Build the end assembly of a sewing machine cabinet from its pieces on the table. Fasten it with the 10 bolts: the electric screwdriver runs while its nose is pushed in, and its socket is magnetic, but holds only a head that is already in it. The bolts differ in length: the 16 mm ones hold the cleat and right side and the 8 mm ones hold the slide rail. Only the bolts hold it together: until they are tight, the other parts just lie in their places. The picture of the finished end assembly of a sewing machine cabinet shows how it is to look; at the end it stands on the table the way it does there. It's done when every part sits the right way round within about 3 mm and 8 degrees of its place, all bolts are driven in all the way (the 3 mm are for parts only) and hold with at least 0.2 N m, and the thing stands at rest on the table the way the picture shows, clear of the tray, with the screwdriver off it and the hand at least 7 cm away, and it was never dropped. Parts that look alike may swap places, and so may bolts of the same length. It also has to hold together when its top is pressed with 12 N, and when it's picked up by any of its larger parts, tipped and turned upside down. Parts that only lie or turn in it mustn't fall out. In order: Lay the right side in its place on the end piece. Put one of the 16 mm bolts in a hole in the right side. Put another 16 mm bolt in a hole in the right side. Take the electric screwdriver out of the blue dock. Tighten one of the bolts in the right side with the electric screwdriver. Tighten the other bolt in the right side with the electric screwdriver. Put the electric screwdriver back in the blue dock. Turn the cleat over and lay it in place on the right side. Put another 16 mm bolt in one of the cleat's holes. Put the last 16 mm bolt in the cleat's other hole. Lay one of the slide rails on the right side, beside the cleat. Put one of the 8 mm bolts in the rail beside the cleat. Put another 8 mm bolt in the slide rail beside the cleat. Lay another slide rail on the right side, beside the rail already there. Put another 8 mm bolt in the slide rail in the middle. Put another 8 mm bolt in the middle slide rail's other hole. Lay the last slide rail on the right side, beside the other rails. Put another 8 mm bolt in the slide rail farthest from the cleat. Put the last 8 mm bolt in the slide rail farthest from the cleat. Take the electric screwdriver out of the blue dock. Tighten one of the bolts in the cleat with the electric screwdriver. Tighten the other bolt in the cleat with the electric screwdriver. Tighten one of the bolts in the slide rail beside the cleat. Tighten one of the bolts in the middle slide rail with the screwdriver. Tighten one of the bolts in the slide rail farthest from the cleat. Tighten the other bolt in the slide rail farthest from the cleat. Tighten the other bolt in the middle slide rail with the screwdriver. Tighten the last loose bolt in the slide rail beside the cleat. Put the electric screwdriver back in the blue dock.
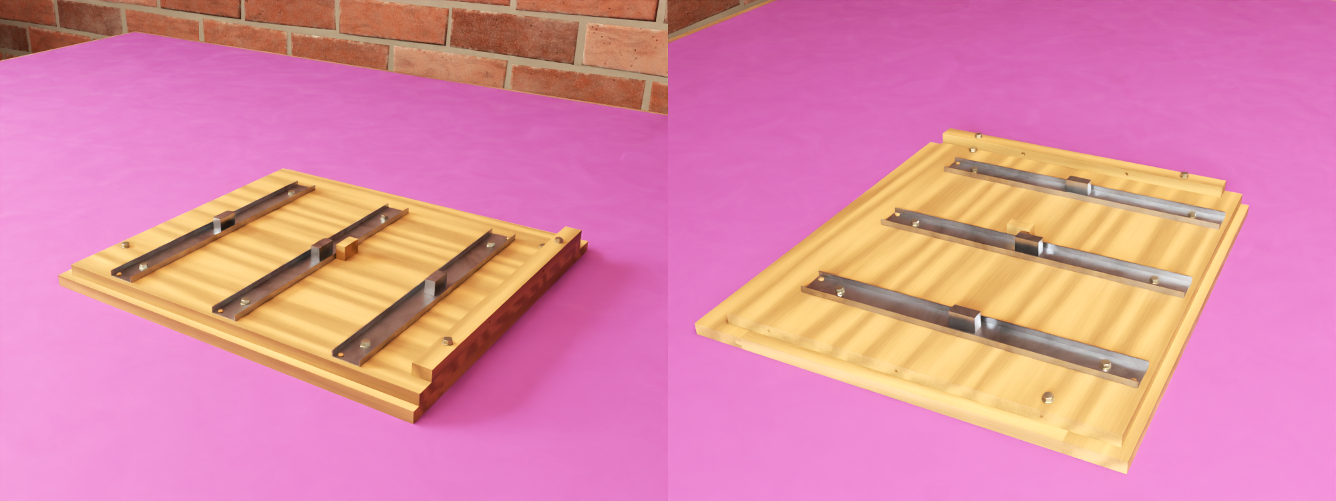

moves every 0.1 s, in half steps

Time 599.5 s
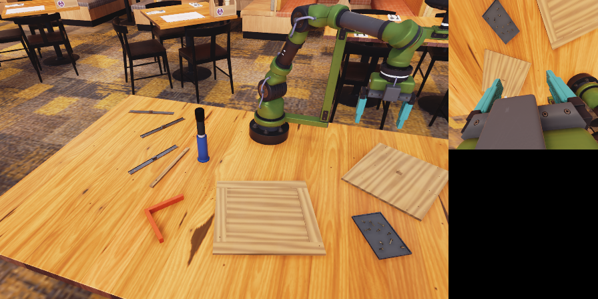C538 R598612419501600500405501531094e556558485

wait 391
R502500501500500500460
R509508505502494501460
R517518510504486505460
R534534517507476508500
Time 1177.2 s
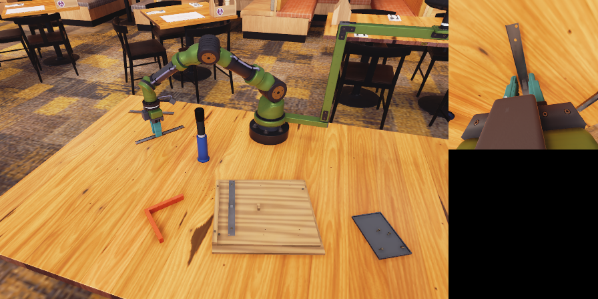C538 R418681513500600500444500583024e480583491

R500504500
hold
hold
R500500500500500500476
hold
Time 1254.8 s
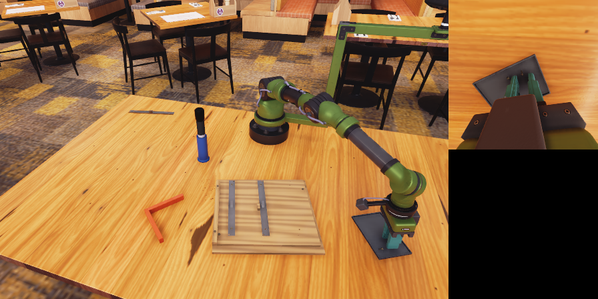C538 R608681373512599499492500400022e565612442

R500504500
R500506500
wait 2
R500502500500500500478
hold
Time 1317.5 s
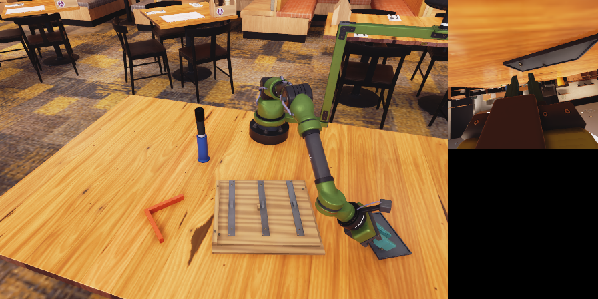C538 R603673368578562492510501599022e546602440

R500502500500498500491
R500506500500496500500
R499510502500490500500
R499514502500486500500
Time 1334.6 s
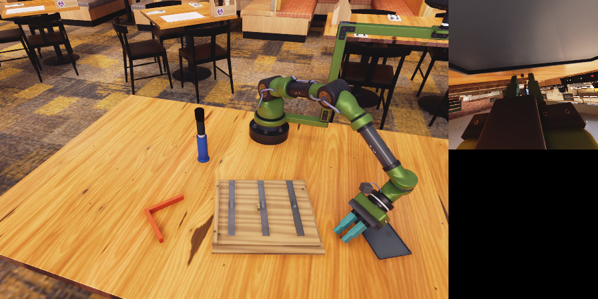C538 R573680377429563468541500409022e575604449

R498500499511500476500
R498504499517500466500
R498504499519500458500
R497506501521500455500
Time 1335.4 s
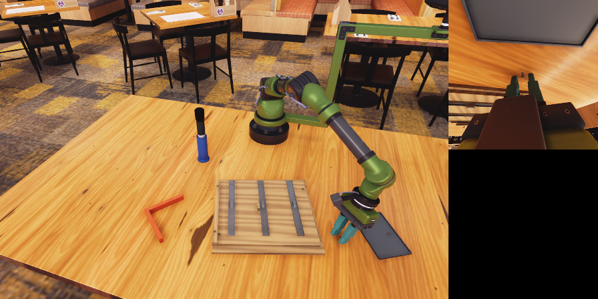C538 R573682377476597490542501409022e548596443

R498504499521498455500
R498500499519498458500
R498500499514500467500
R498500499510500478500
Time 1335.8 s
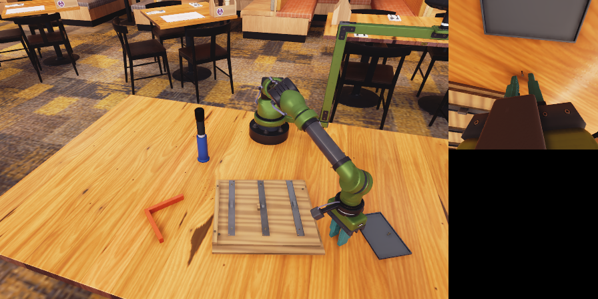C538 R573682377506600503543500410022e536600441

R500504500506500490500
hold
R501504503
hold
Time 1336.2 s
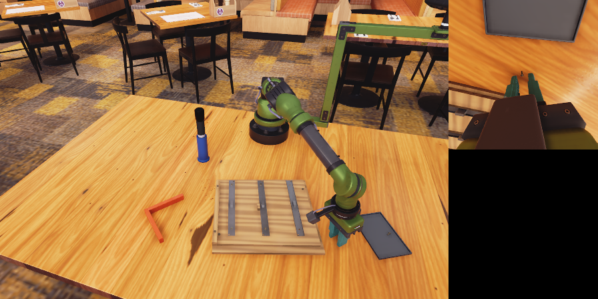C538 R573683377510599506543501410022e534602440

R500502500
R500502500500500500478
hold
hold
hold
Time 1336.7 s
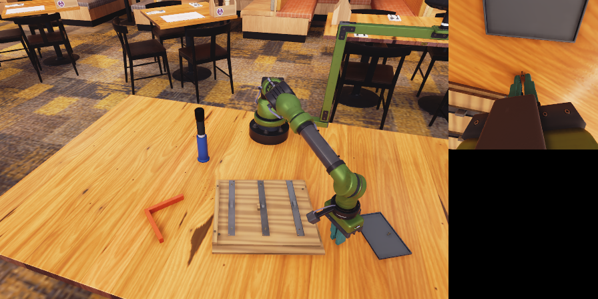C538 R573683377510599506543501410006e534602440

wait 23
R500500500
R500498500
R500492500
R498482499501500503500
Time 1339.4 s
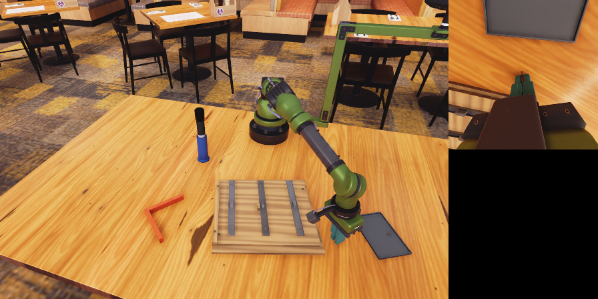C538 R573682377510599506543501410006e534601440

R493474500501502510500
R485472503500504521500
R476472505502508533500
R468474507505510544500
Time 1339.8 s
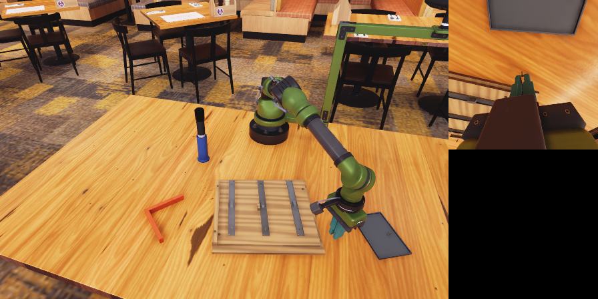C538 R570677377496600506539507408006e540598442

R461476508504512553500
R456478509504512558500
R457480510501514558500
R458482508496514560500
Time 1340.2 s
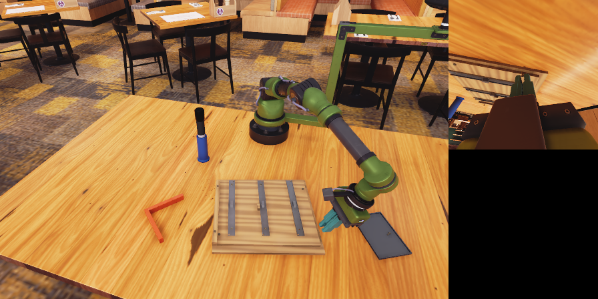C538 R561672379459590511524522406006e554601442

R458486508489512559500
R458488508482510556500
R458492508478510554500
R460492509475510555500
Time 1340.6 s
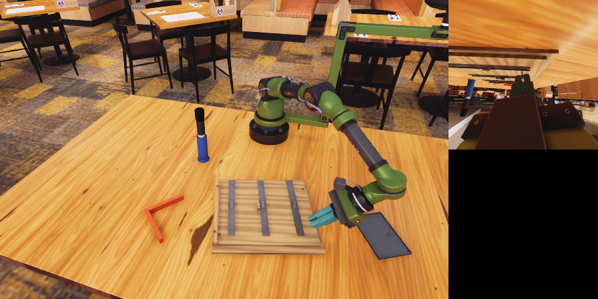C538 R552669381426567506507517402006e564604444

R465496510476508551500
R470502508478506543500
R478510506484506532500
R486516504491504520500e507532495
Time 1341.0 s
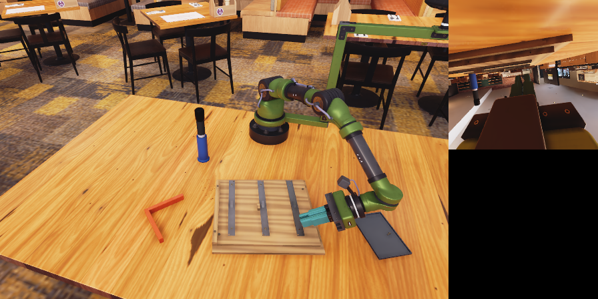C538 R545669383409541502499502400006e571609445

R494518503496502511500
R496514500
R500508500
R500504500
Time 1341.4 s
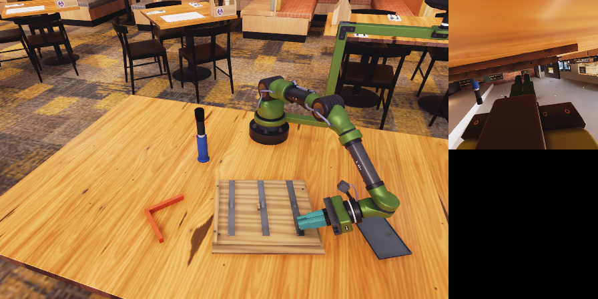C538 R544672383407537502497500400006e571613444

hold
hold
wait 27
R501502498
R501506498
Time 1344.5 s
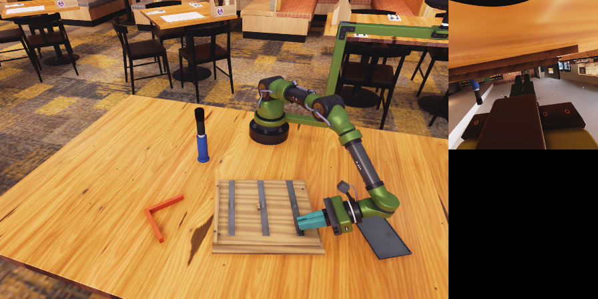C538 R545672383407537502498501400006e571613444

hold
R500504500
R500504500
R500504500
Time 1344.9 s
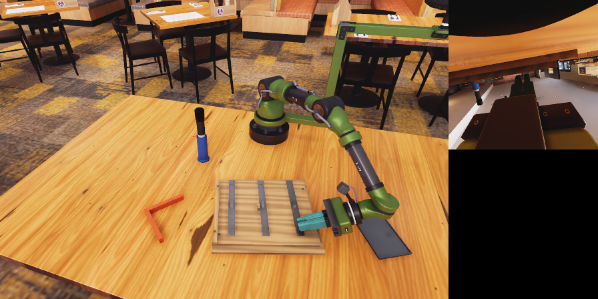C538 R545673383407537502498501400006e571614444

hold
R500502500
hold
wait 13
R500502500
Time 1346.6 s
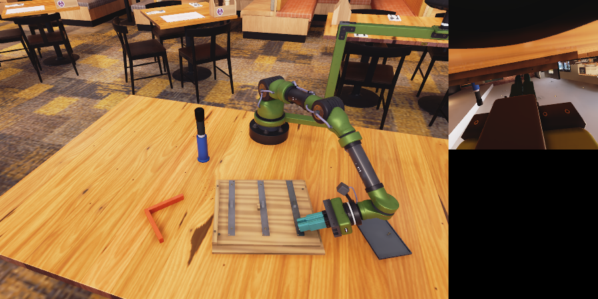C538 R545674383407537502498501400006e571615444

hold
R500502500
R500502500
R500504500
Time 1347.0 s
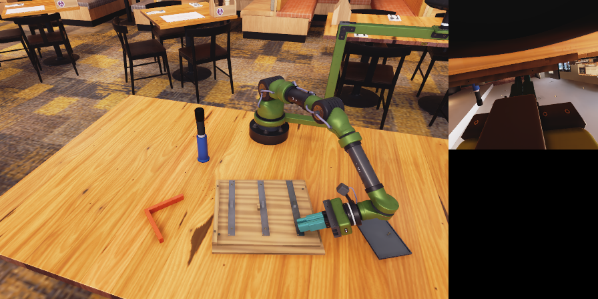C538 R545674383407537502498501400006e571615444

hold
R500502500
hold
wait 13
R500502500498500499516
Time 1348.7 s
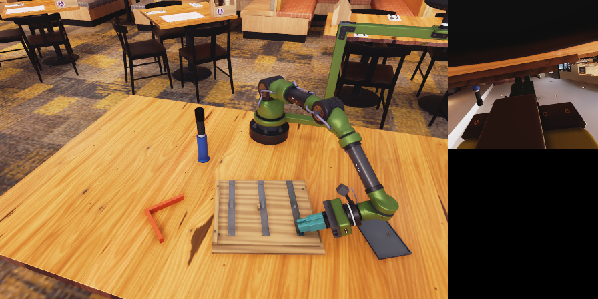C538 R545675383407537502498500400006e571615444

hold
hold
hold
hold
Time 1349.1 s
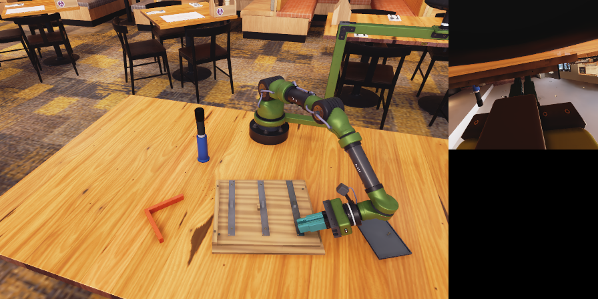C538 R545675383407537502498500400016e571615444

hold
hold
hold
hold
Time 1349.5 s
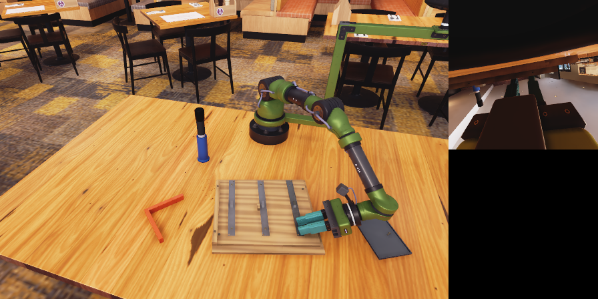C538 R545675383407537502498500400022e571615444

hold
hold
hold
hold
